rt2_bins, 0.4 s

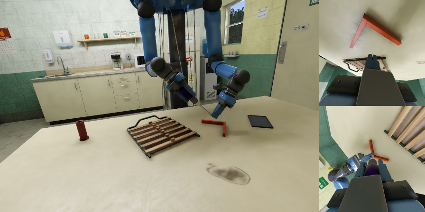R 499 -6 192, 15 66 -74, -29 -69 -67, 38. L 493 123 80, 1 -52 -85, 100 0 1, 2. Base. Camera 1224 -130 412, -94 -4 -33, -2 100 -8

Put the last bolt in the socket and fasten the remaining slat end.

0 128 128 128 128 128 128 175 129 130 129 128 128 128 255 128 128 128
